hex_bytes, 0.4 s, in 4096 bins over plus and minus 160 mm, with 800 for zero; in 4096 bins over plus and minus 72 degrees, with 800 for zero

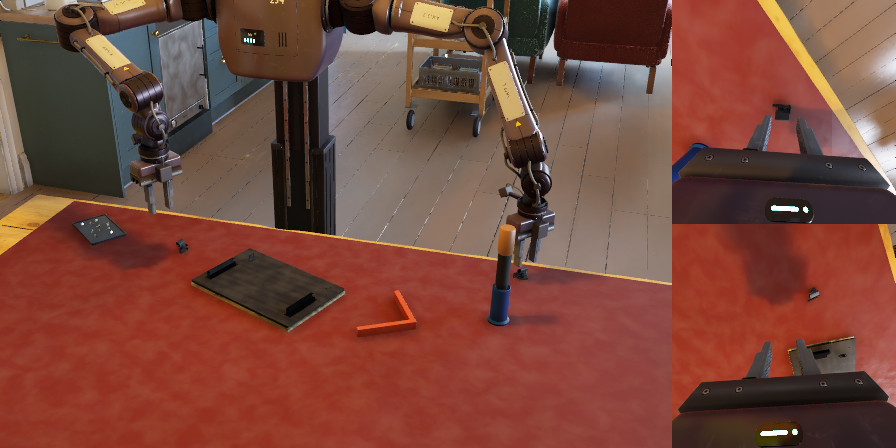R -422 831 1699, 0 100 -1, 74 0 68, 35. L 447 952 1649, -1 100 0, 87 0 49, 36. Base. Camera 1007, 0 46 89, 100 1 0

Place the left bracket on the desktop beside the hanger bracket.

800800800800800800AF5802803823800800800ABE800800800
